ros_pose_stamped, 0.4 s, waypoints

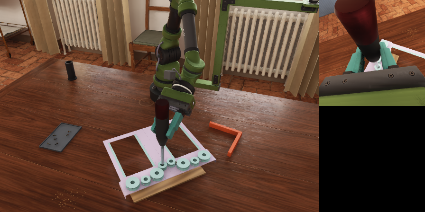R 489 156 979, 85 -15 -51, -17 -99 0, 38. Camera 1028 359 1478, -76 -30 -58, -35 93 -1
pose: {position: {x: 0.4889, y: 0.1560, z: 0.9789}, orientation: {x: 0.865, y: -0.076, z: 0.494, w: 0.041}}
gripper: {position: 0.0378}

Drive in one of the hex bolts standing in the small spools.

pose: {position: {x: 0.4889, y: 0.1560, z: 0.9769}, orientation: {x: 0.864, y: -0.079, z: 0.496, w: 0.043}}
gripper: {position: 0.0000}
